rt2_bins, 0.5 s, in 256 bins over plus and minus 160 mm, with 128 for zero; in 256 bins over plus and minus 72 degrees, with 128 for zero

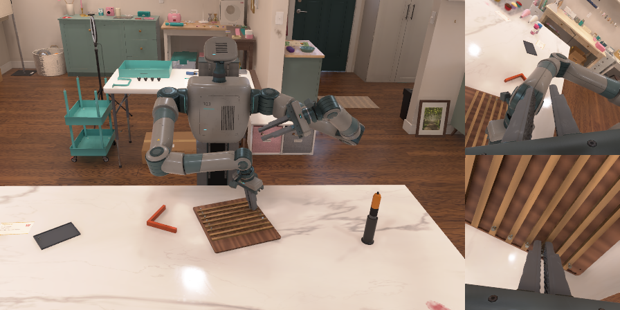R 511 142 790, -18 21 -96, -76 -65 0, 6. L 563 157 1149, -1 -91 -42, -70 -29 65, 24. Base. Camera 1974 -41 1775, -89 5 -45, 5 100 3

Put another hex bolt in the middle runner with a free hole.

0 128 128 128 129 128 128 213 128 128 128 128 128 128 206 128 128 128
